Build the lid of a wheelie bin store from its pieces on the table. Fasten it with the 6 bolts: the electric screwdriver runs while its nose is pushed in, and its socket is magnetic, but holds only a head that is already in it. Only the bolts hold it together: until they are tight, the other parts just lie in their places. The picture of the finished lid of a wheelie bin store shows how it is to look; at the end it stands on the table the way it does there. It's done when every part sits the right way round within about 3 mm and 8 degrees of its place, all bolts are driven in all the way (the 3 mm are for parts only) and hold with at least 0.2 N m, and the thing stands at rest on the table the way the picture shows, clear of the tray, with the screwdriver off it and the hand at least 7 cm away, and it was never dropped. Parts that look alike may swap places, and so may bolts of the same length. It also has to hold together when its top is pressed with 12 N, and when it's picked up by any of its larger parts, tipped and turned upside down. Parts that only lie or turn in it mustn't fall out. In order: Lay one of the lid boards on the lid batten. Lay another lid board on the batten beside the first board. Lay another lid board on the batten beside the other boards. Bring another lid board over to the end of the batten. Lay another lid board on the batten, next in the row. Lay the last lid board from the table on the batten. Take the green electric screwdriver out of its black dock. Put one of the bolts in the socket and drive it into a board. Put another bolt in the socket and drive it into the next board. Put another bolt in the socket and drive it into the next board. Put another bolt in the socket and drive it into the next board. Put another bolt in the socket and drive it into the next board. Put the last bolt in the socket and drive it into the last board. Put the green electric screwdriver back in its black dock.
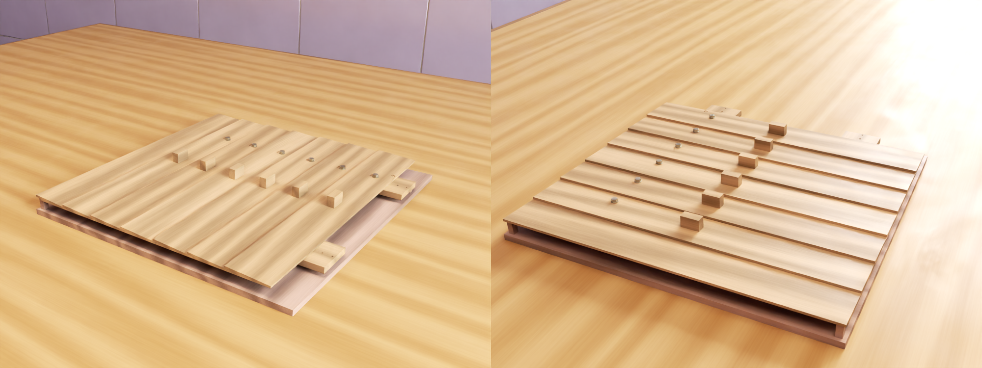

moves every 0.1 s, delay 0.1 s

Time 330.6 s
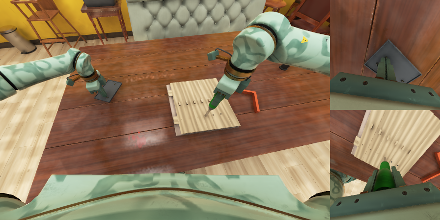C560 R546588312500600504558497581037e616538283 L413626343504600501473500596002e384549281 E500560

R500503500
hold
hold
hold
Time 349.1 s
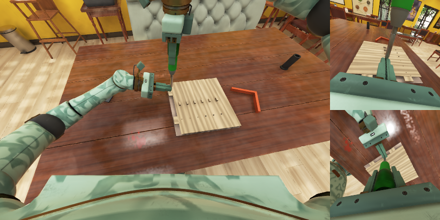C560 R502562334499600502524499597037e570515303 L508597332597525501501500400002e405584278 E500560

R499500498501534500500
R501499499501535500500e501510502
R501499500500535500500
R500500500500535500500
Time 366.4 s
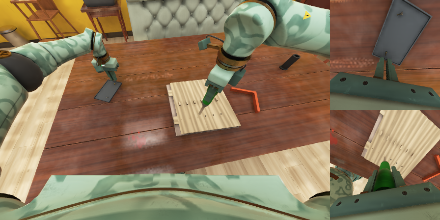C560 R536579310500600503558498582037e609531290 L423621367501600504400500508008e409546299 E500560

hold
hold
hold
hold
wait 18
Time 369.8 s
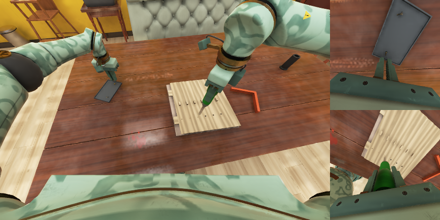C560 R536579310500600503558498582037e609531290 L423621367501600504400500508008e409546299 E500560

R500512499 L500507491500499501500
R500512500 L499509490
R500510500 L499509492
R500506499 L499507496
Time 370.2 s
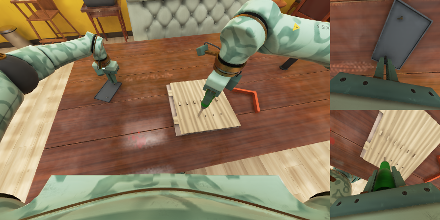C560 R536584310500600503558498582037e609534290 L422624364500600504400499508008e406547297 E500560

R501502499 L500503499
R502500500 L501500499500500500503
R500499500 L501499499500500500503
R497499500 L500500500500500500495
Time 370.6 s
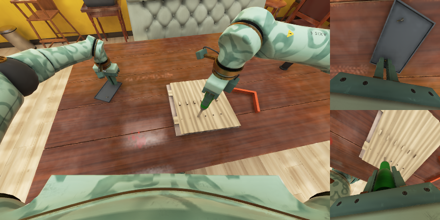C560 R536586310500600503558498582037e609535290 L422626363500600504400500508011e406548297 E500560

R497498498
R500498496
R502499497
R503499501 L500499499501500500497
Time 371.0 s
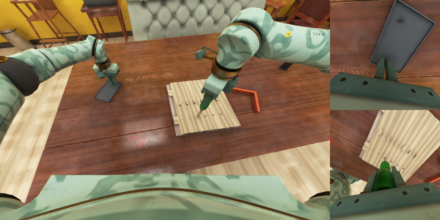C560 R536586310500600504558497582037e609535290 L423626363500600504400500508006e406548297 E500560

R500499502
R497499500
L499499498
R500499499 L499499496
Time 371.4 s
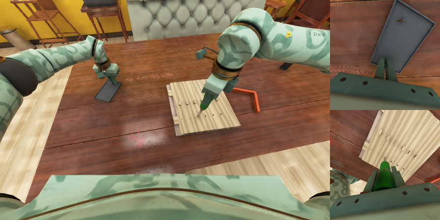C560 R536587310500600503558498582037e609536290 L422626363500600505400499508006e405548297 E500560

R501499499 L499499494e494503496
L498499494e494507495
L499499496
R500499499 L499499498500500500504
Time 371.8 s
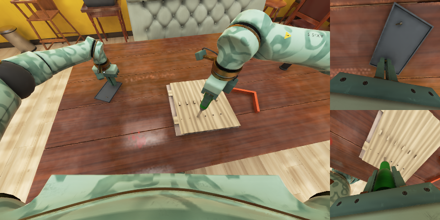C560 R536587310500600503558498582037e609536290 L422626361500600505400499508006e403550295 E500560

hold
hold
hold
hold
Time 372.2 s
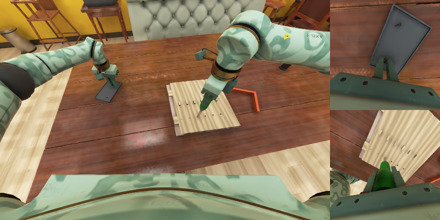C560 R536587310500600503558498582037e609536290 L422626361500600505400499508010e402550295 E500560

hold
hold
hold
hold
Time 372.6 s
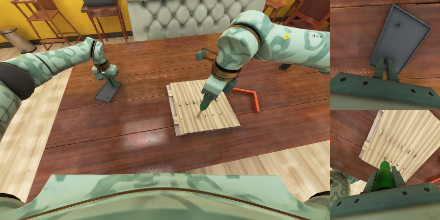C560 R536587310500600503558498582037e609536290 L422626361500600505400499508010e402550295 E500560

L501497500
L501494500
L500491503
L500489508
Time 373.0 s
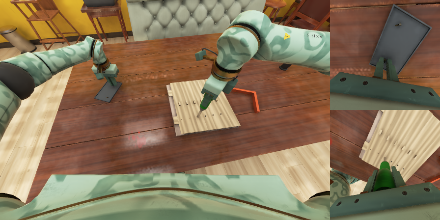C560 R536587310500600503558498582037e609536290 L422625361500600505400499508010e402550295 E500560

L501490510
L501493508
L500496504
hold
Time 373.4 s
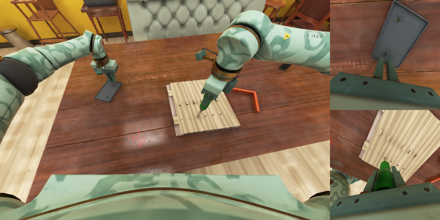C560 R536587310500600503558498582037e609536290 L422622364500600504400499508010e406548297 E500560

L500499500
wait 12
R500500499
R500502499
R500503499
hold
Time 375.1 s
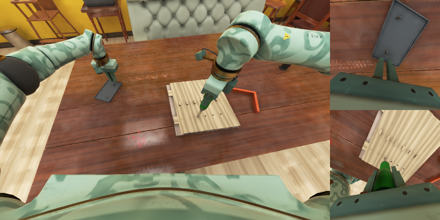C560 R536588310500600503558497582037e609536290 L422621365500600505400499508010e407548298 E500560

hold
R500502499
hold
R500503499
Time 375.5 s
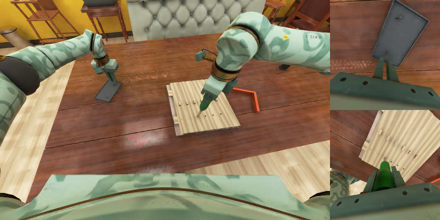C560 R536588310500600504558497582037e609536290 L422621365500600505400499508010e407548298 E500560

hold
hold
hold
hold
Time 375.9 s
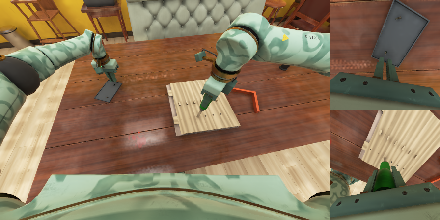C560 R536588310500600504558497582037e609536290 L422621365500600505400499508010e407548298 E500560

R500502500
hold
R500503500
R500503499
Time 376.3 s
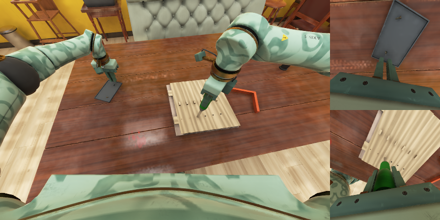C560 R536588310500600503558498582037e609536290 L422621365500600505400499508010e407548298 E500560

hold
hold
R500502499
hold
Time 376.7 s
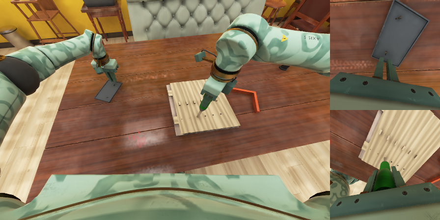C560 R536589310500600503558497582037e609537290 L422621365500600505400499508010e407548298 E500560

R501502499
R501503499
hold
hold
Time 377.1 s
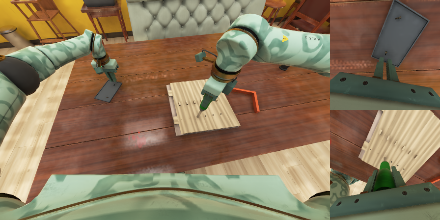C560 R536589310499600504558497582037e609537290 L422621365500600505400499508010e407548298 E500560

hold
R500502500
hold
hold
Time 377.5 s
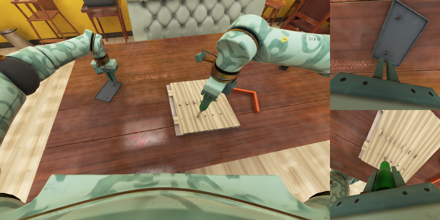C560 R536589310500600503558497582037e609537290 L422621365500600505400499508010e407548298 E500560

R500503499
hold
hold
hold
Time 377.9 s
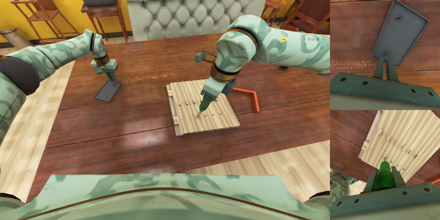C560 R536589310500600503558497582037e609537290 L422621365500600505400499508010e407548298 E500560

hold
hold
hold
R500503499
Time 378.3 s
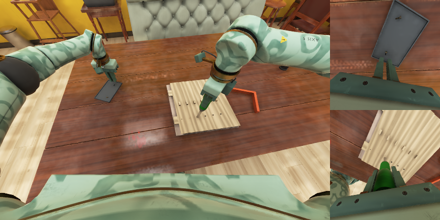C560 R536589310500600503558497582037e609537290 L422621365500600505400499508010e407548298 E500560

hold
hold
hold
hold
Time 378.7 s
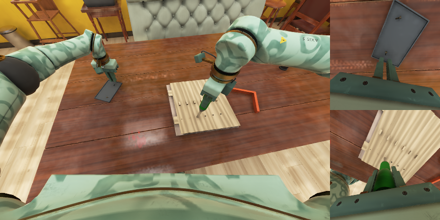C560 R536589310500600504558497582037e609537290 L422621365500600505400499508010e407548298 E500560

hold
hold
R501503500
hold
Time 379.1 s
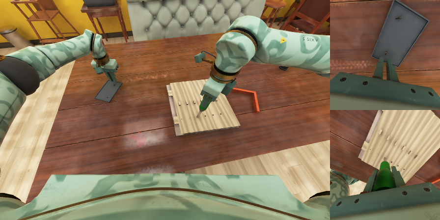C560 R536589310500600504558497582037e609537290 L422621365500600505400499508010e407548298 E500560

hold
hold
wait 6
Re500493500
R500502499
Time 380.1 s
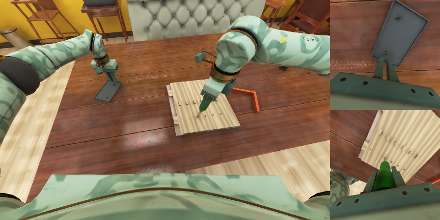C560 R536589310500600503558498582037e609537290 L422621365500600505400499508010e407548298 E500560

R500500499500499500500
R500498499500498500500
R500496499500498500500
R500494499500498500500
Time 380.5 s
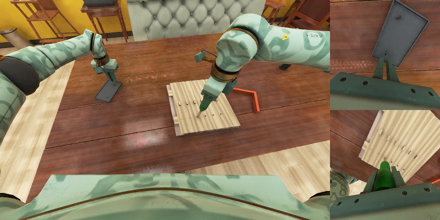C560 R536588310500600503556497583037e609534290 L422621365500600504400499508010e406548297 E500560

R500492499
R500491499
hold
hold
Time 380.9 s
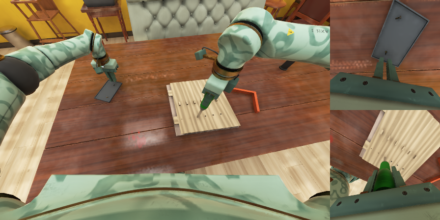C560 R536586310499600503555497584037e609533290 L422621365500600505400499508010e406548297 E500560

hold
R500498499
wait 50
L500500499
L500503498500499500500
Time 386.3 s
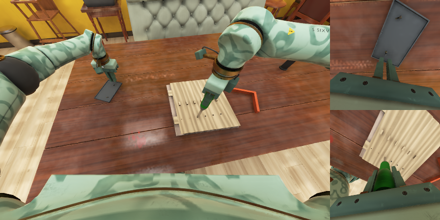C560 R536586310500600503555498583037e609533290 L422621365500600504400499508010e406548297 E500560

L500506496499498499500
L500509495499497499500
L500511496
L500509497
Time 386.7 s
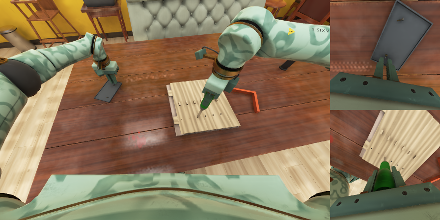C560 R536586310500600503555498583037e609533290 L422625364501600503400500505010e406549297 E500560

L500505498
L499502499
hold
hold
